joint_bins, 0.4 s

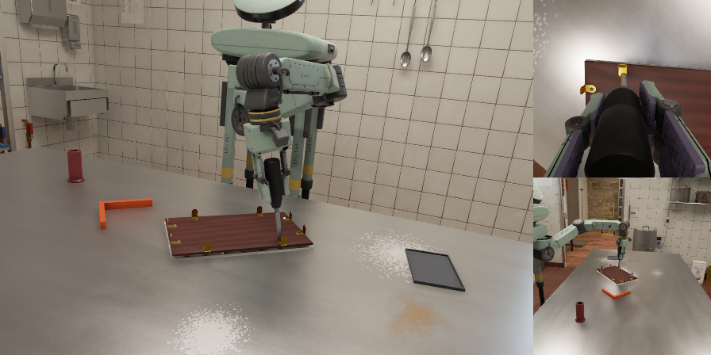R joints -64 114 92 79 75 101 -55, 731 258 139, -10 18 -98, 64 -74 -20, 34. Torso joints 543. Base. Camera 1494 492 403, -91 -30 -29, -34 94 8

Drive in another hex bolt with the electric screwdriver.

143 129 136 126 139 138 174 1 128 128 128 128
